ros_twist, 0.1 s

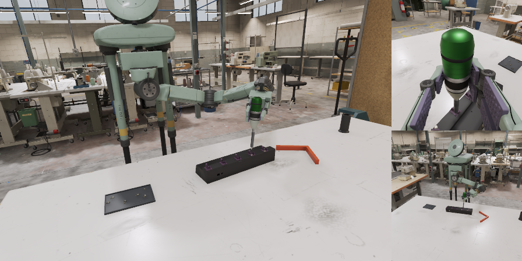R 731 284 200, 67 -69 -26, -70 -71 7, 37. Base. Camera 1355 -198 429, -87 35 -34, 39 92 -6

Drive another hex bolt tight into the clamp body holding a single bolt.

twist: {linear: {x: -0.001, y: -0.003, z: -0.027}, angular: {x: 0.00, y: 0.00, z: 0.00}}
gripper: {position: 0.020}
cmd_vel: {linear: {x: 0.000, y: 0.000}, angular: {z: 0.00}}
